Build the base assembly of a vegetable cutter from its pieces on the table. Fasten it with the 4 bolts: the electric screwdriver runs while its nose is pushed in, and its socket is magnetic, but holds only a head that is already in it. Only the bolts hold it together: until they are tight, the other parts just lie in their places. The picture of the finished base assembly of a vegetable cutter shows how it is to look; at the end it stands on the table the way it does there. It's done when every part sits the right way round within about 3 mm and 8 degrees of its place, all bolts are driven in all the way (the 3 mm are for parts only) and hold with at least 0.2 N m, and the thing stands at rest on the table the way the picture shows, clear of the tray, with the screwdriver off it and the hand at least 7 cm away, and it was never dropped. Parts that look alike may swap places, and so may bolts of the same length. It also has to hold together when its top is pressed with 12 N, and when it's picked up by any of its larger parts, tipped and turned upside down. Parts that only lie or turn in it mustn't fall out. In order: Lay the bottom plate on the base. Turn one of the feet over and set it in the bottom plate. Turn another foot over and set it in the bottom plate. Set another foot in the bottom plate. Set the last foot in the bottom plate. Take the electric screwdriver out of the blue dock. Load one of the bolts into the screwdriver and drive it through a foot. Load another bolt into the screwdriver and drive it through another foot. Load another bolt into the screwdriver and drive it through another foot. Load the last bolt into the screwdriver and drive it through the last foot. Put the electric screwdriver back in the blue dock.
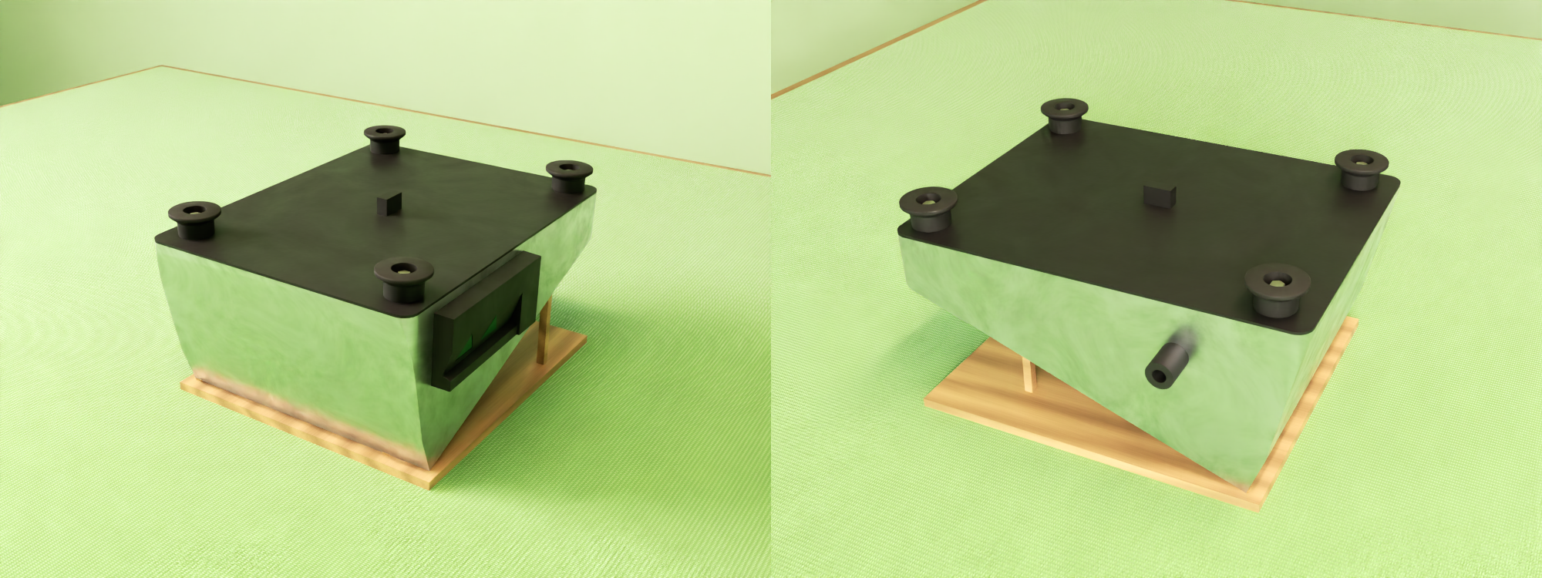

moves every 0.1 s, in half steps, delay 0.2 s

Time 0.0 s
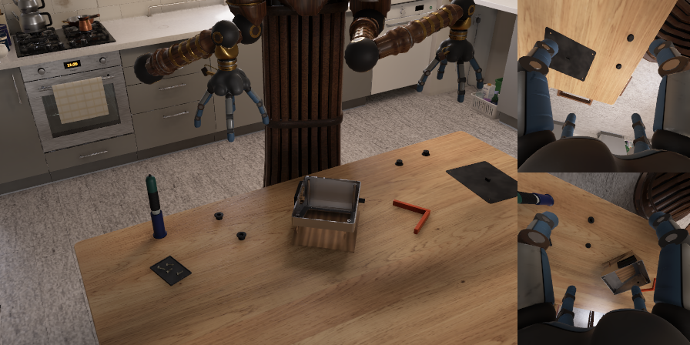C531 R472676629500600500600500502195t500390679i609500679m500609679r391500679e400649689 L670681697500600500400500497195t500610679i610500679m500390679r390500679e579633655

R501498502 L501500502
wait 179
R503496503 L503498503
R503490503 L503492503
R503478503e503480497 L501480502e496484501
R501466502 L501468502
R501456502e502456499 L503458503e496460501
R503448503e502446499 L503450503e496448501
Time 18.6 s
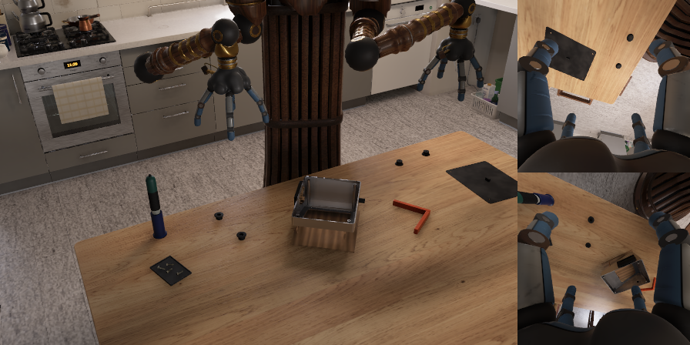C531 R473674629500600500600500502195t500390679i609500679m500609679r391500679e400647689 L670679697500600500400500497195t500610679i610500679m500390679r390500679e579631655

R501438502e504438499 L501440502e496440501
R501436502e504440499 L501438502e496442499
R501432502e504434499 L502434501e496438499
R503430503e506432500 L501432502e497436497
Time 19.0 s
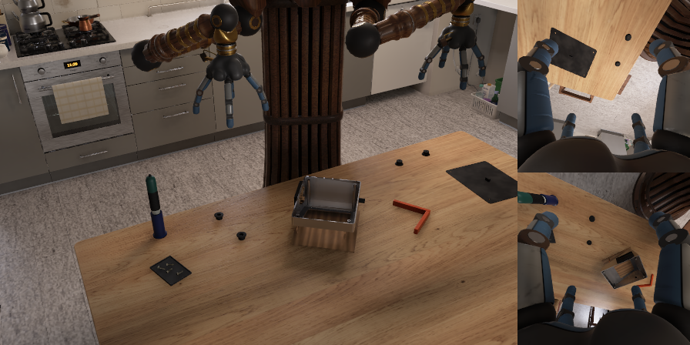C531 R472662629500600500600500502195t500390679i609500679m500609679r391500679e399636689 L670667697500600500400500497195t500610679i610500679m500390679r390500679e579619655

R501432502e506434500 L503434503e499436498
R501434502e506438500 L503438503e499440496
R503440503e506444500 L501442502e497446495
R503448503e508452500 L501450502e498454493
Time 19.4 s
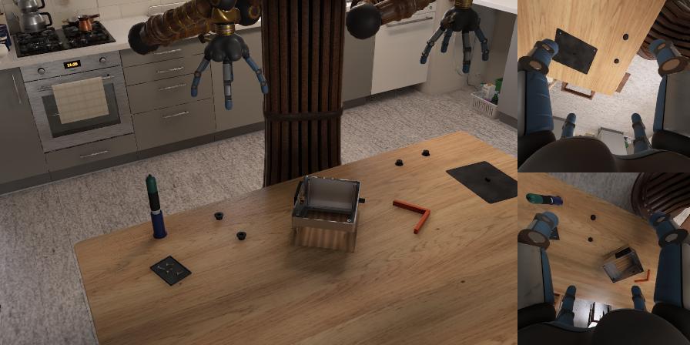C531 R472647629500600500600500502195t500390679i609500679m500609679r391500679e399620689 L670652697500600500400500497195t500610679i610500679m500390679r390500679e579604656

R501458502e508462500 L503460503e498462493
R501470502 L503472503e498472493
R503482503 L501482502
R503492503
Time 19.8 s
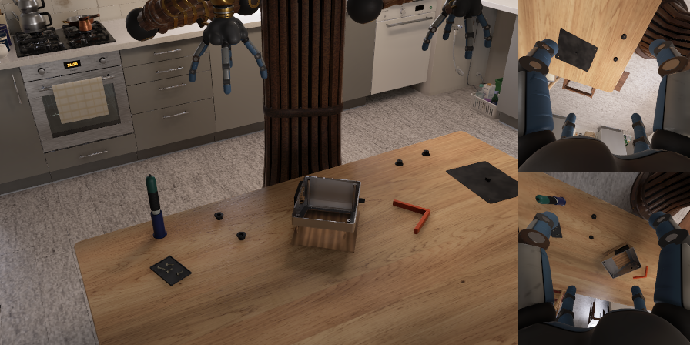C531 R472636629500600500600500502195t500390679i609500679m500609679r391500679e399609688 L670641697500600500400500497195t500610679i610500679m500390679r390500679e579593656

hold
hold
hold
L503500503
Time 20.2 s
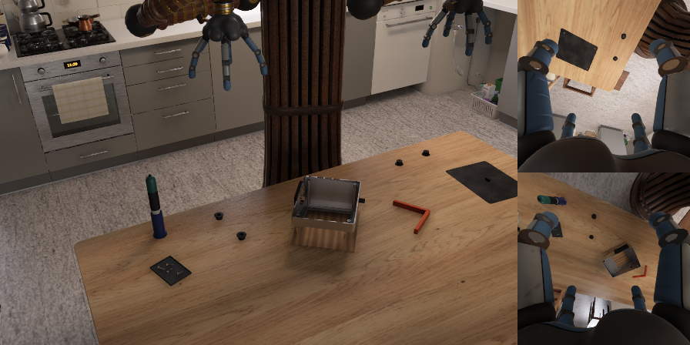C531 R472634629500600500600500502195t500390679i609500679m500609679r391500679e399607689 L670639697500600500400500497195t500610679i610500679m500390679r390500679e578591656

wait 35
B499499503
B497494514
B494487529
B491481544
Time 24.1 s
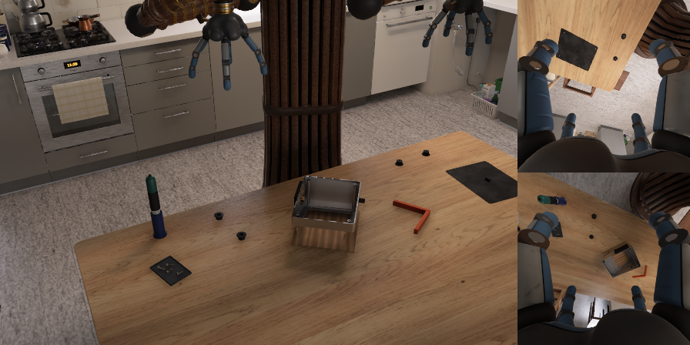C531 R473634629500600500600500502195t500390679i609500679m500609679r391500679e399607688 L670639698500600500400500497195t500610679i610500679m500390679r390500679e579591656

B488476555
B487472563
B487470567
B487471566
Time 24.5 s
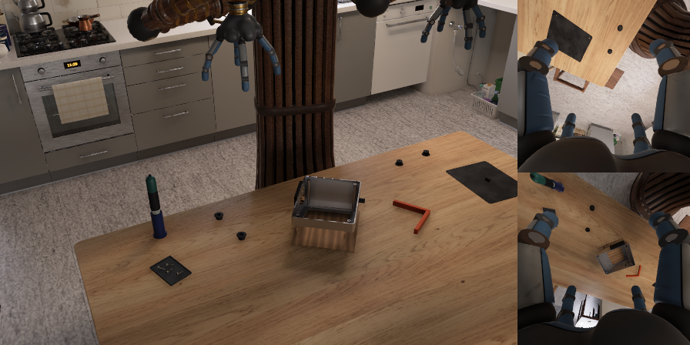C531 R483634625500600500599500513195t500390679i609500679m500609679r391500679e404607674 L672639714500600501401500487195t500610679i610500679m500390679r390500679e587591664

B488474561
B490477553
B492482541
B494490525
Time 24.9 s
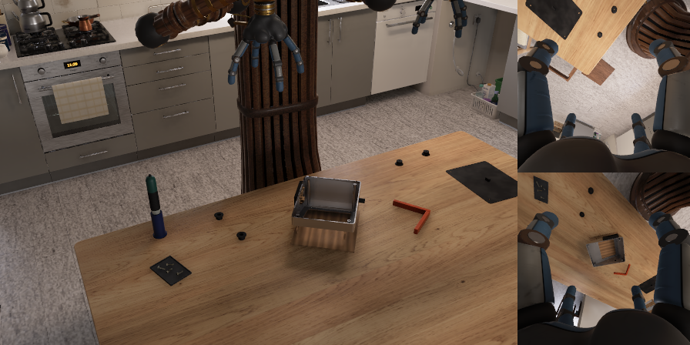C531 R502634621500600500595500532195t500390679i609500679m500609679r391500679e416607653 L670639746500600500406500467195t500610679i610500679m500390679r390500679e596591680

B498497510
hold
hold
hold
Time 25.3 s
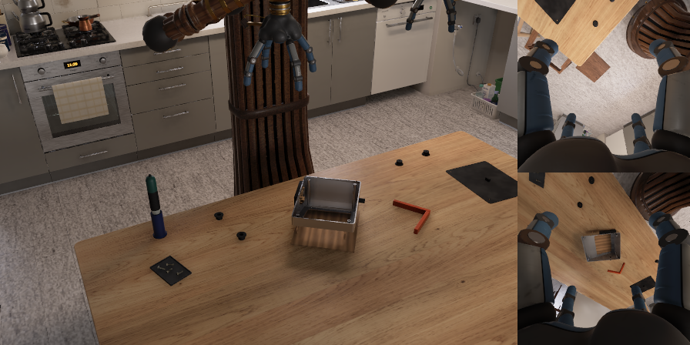C531 R513634620500600500591500542195t500390679i609500679m500609679r391500679e422607645 L666639762500600500410500457195t500610679i610500679m500390679r390500679e600591687

hold
hold
hold
hold
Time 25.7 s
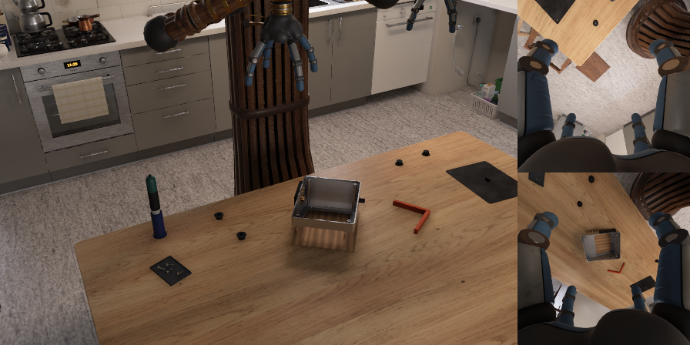C531 R513634620500600500591500542195t500390679i609500679m500609679r391500679e422607645 L667639762500600500410500457195t500610679i610500679m500390679r390500679e600591687

hold
hold
hold
hold
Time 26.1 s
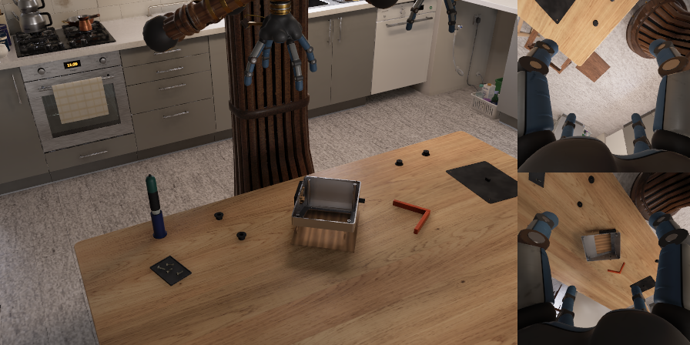C531 R513634620500600500591500542195t500390679i609500679m500609679r391500679e422607645 L667639762500600500409500457195t500610679i610500679m500390679r390500679e599591687

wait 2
L503498503501500498500
L505498503
L507496506502500499500
L509496506503502497500e499518498
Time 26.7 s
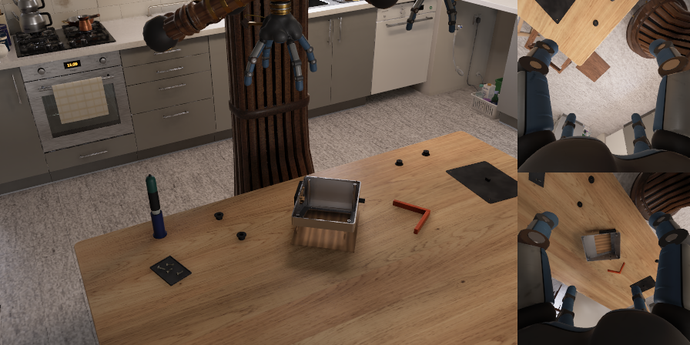C531 R513634620500600500591500542195t500390679i609500679m500609679r391500679e422607645 L667639762500600500410500457195t500610679i610500679m500390679r390500679e599591687

L511496505503502497500
L511494505503502497500e499522498
L513492506503502495500
L515492504505502495500e497526497
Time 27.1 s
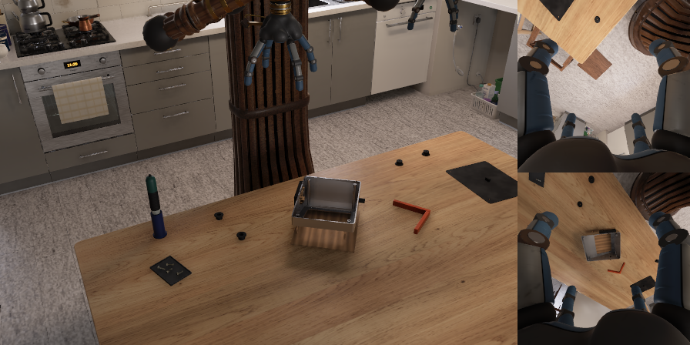C531 R513634620500600500591500542195t500390679i609500679m500609679r391500679e422607645 L668638762502600502409503458195t500610679i610500679m500390679r390500679e600593687

L515490504506502493500
L515492504506502493500e499532498
L517490505506502493500
L519490505506504491500e500534500
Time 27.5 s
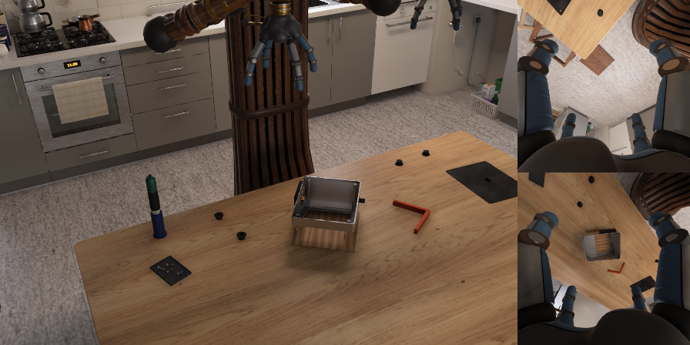C531 R513634620500600500591500542195t500390679i609500679m500609679r391500679e422607645 L672636763507600506409509460195t500610679i610500679m500390679r390500679e600597687

L520488503508504492500e498540499
Re504498499 L520484501508504492500e500538500
L521482499509504490500e500536500
L520482501511506491500e500542500
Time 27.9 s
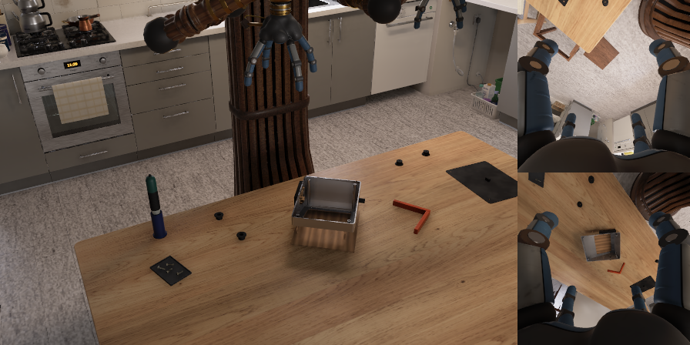C531 R513634620500600500591500542195t500390679i609500679m500609679r391500679e422609645 L676634763513598512409516463195t500610679i610500679m500390679r390500679e600604686

Re505504497 L523484500511506491500e499544502
L523488498511506491500e499548504
L522484494511508491500e498548506
L522482494511508489500e498550506
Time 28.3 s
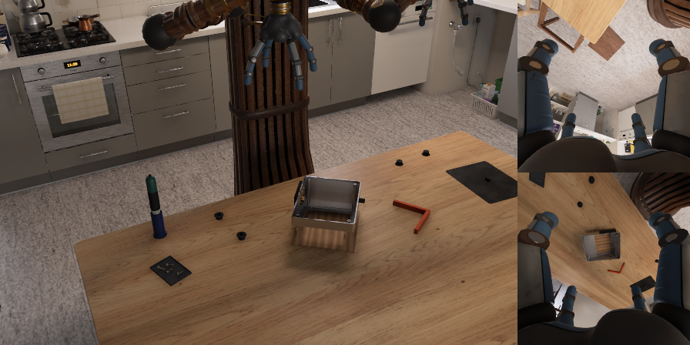C531 R513634620500600500591500542195t500390679i609500679m500609679r391500679e422606645 L680629762520596519409526468195t500610679i610500679m500390679r390500679e601612687

L523482492511508489500e498550506
L522482489513508489500e500552508
L522480487513510489500e499552510
L521482485515510490500e499554510
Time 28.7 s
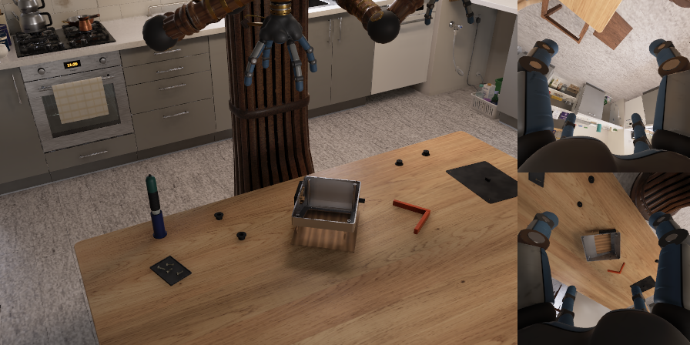C531 R513634620500600500591500542195t500390679i609500679m500609679r391500679e422607645 L686626760529592527409535476195t500610679i610500679m500390679r390500679e602622688

L520484480515510490500e499556512
L521484477515512490500e500558516
L519484476517512490500e499558518
L517488474517512490500e497562520
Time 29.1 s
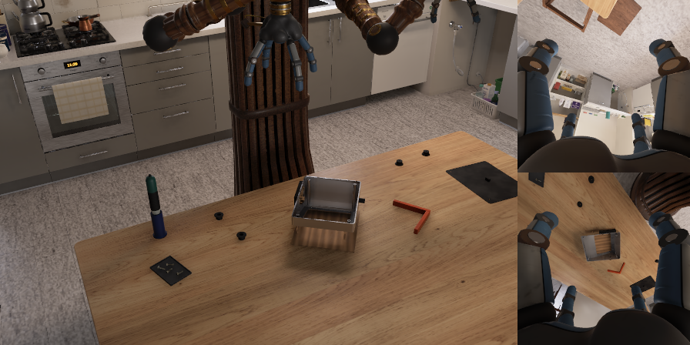C531 R513634620500600500591500542195t500390679i609500679m500609679r391500679e422607645 L690622757537586534411543486195t500610679i610500679m500390679r390500679e602633690

L517490469517514490500e499562520
L514492464519516491500e498562522
L512496462519516491500e497562526
L511500459519516491500e496560530
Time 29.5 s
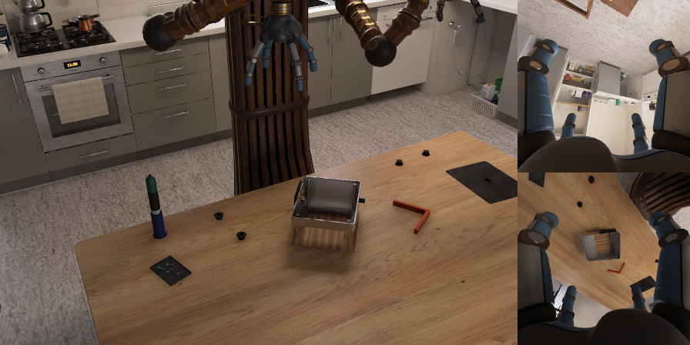C531 R513634620500600500591500542195t500390679i609500679m500609679r391500679e422606645 L695618750548577542414552503195t500610679i610500679m500390679r390500679e602645695

L509504459521516493500e497560532
L508508455522516494500e497560534
L505514452522518494500e496560536
L501520449522518496500e496560538
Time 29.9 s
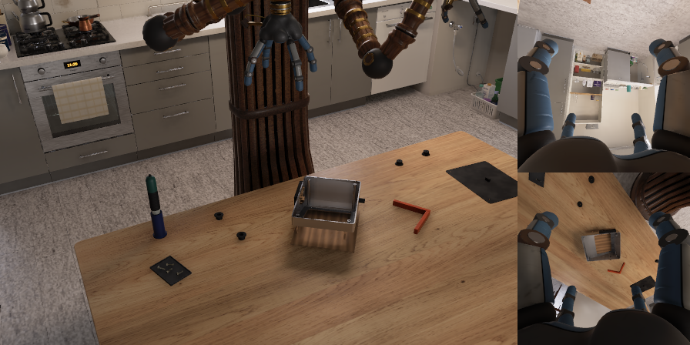C531 R513634620500600500591500542195t500390679i609500679m500609679r391500679e422606645 L697617740558566547419555522195t500610679i610500679m500390679r390500679e602658701

L500524448522518496500e495558540
L498530448522518496500e494558544
L494538447523520498500e494558546
L492544446525520499500e493556548
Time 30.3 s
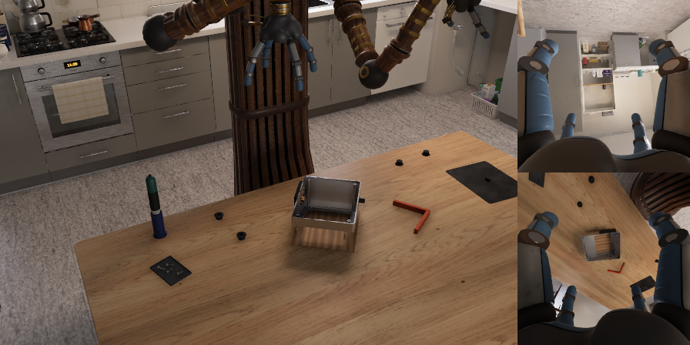C531 R513634620500600500591500542195t500390679i609500679m500609679r391500679e422606645 L698621728567555550426552542195t500610679i610500679m500390679r390500679e601671709

L489550447525520500500e493554550
L485558448525520500500e492552552
L481566449524520502500e489550555
L478572453526522503500e489548557
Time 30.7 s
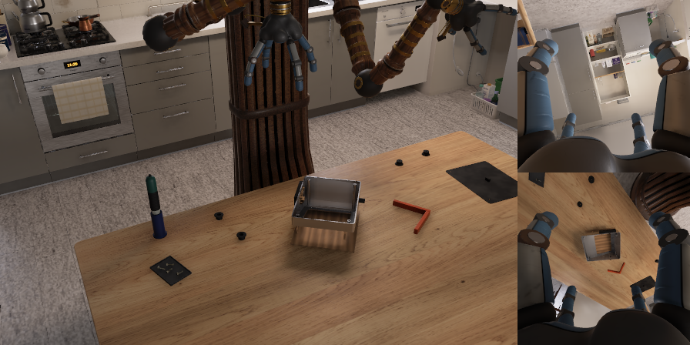C531 R513634620500600500591500542195t500390679i609500679m500609679r391500679e422607645 L696629716574545550433544560195t500610679i610500679m500390679r390500679e599684720

L475578456526522503500e488546559
L470588459526520505500e488544561
L466594464527520507500
L463600467527522507500e487538565
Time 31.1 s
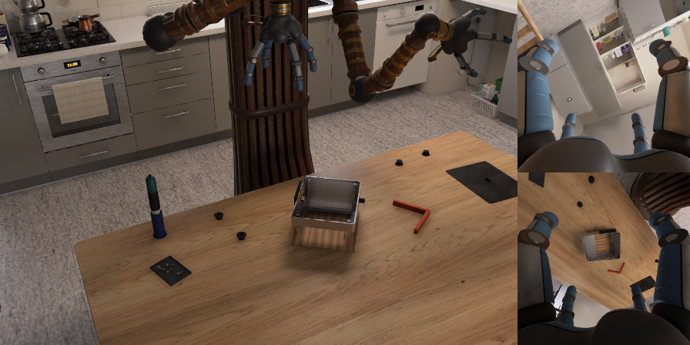C531 R513634620500600500591500542195t500390679i609500679m500609679r391500679e422607645 L691646703582535545445527579195t500610679i610500679m500390679r390500679e596696734

L458604470527522509500
L455614475528524512500e488534567
L447626473527528516500e491532570
L444632468521530522500e493526562
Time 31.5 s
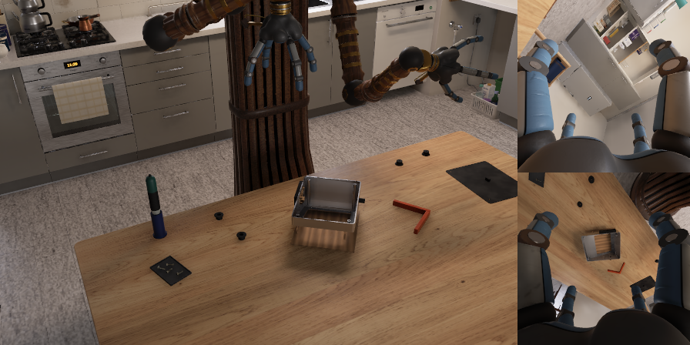C531 R513634620500600500591500542195t500390679i609500679m500609679r391500679e422606645 L684665695586531540456509589195t500610679i610500679m500390679r390500679e592705749

L450612455511532528500e502514540
L463576444500532531500e513502514
L478538436489530532500e525494492
L487508432486528529500e535490478
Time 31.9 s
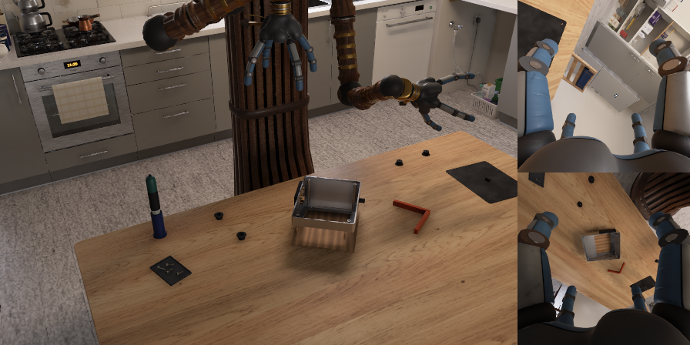C531 R513634620500600500591500542195t500390679i609500679m500609679r391500679e422607645 L671695685589538524480486597195t500610679i610500679m500390679r390500679e591711763

L494488432483526526500e541486472
L495478432481526524500e545482473
L494468436482526522500e548480476
L491464442484528521500e551480479
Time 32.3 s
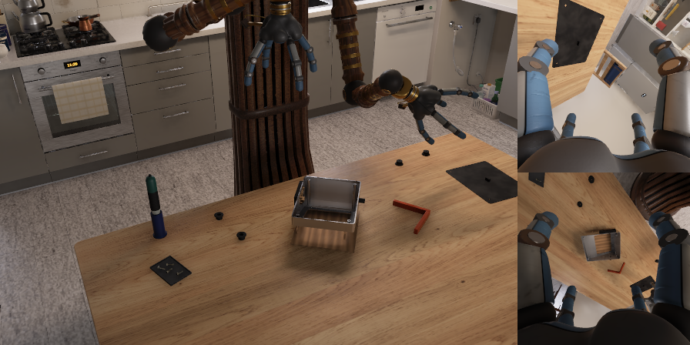C531 R513634620500600500591500542195t500390679i609500679m500609679r391500679e422607645 L666701669582557502503492600195t500610679i610500679m500390679r390500679e597709760

L490462445485528519500e555480482
L488462451487528517500e556480486
L485464457489528518500e555480490
L483466462490528516500e555480494
